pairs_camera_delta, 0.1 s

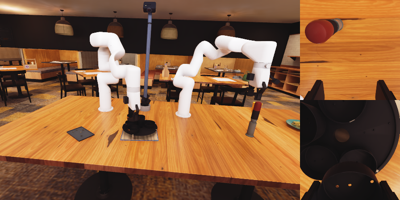R -100 90 894, -5 95 31, 43 30 -85, 72. L 589 -29 852, -5 95 30, -10 30 -95, 68. Camera 488, 4 -95 -30

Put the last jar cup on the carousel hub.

R: position x=+47 y=+14 z=-4 rotation rx=-0.3 ry=-6.8 rz=-2.7 grip=-9 | L: position x=+43 y=-7 z=+21 rotation rx=+0.2 ry=-5.9 rz=-1.8
